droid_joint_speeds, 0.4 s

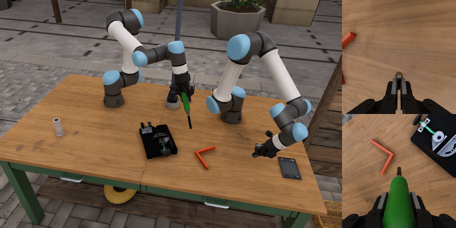R joints 46 8 92 115 85 -108, 371 125 313, 12 25 -96, -40 -87 -28, 33. L joints -41 14 112 98 78 -39, 476 538 86, -23 -47 -85, -14 88 -45, 4. Camera 1505 226 1048, -79 -12 -60, -18 98 3

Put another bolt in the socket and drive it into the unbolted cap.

[0.16, 0.42, -0.36, 0.36, -0.03, 0.18, 0.72, 0.16, 0.07, -0.03, -0.37, -0.25, 1.35, 1.00]
